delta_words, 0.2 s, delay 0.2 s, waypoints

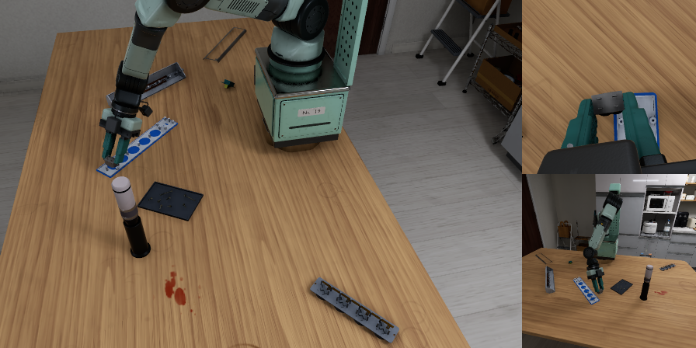R -392 787 874, -31 86 -41, -91 -14 40, 28. Camera 859, 1 70 72, 100 -2 0

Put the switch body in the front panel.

R left 15 down 15 away 35 tipnear 9 cw 7 tipright 5 close 11
